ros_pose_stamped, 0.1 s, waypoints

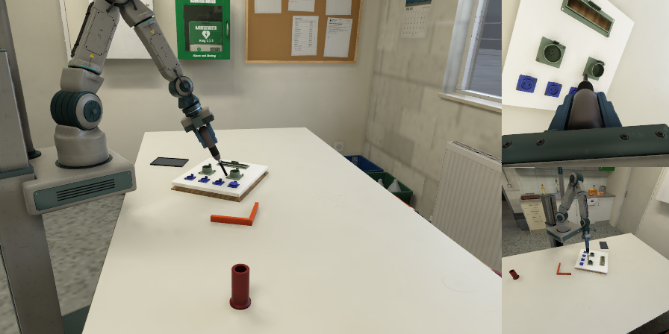R 485 -65 176, 36 -23 -90, 75 -50 43, 34. Base. Camera -253 -1186 569, 60 72 -34, 77 -64 2
pose: {position: {x: 0.4847, y: -0.0645, z: 0.1761}, orientation: {x: 0.860, y: 0.461, z: 0.106, w: 0.191}}
gripper: {position: 0.0340}
base: {forward: 0.0000, left: 0.0000, turn_left: 0.000}

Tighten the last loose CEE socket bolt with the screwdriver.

pose: {position: {x: 0.4848, y: -0.0645, z: 0.1765}, orientation: {x: 0.861, y: 0.462, z: 0.105, w: 0.186}}
gripper: {position: 0.0244}
base: {forward: -0.0002, left: 0.0000, turn_left: 0.001}
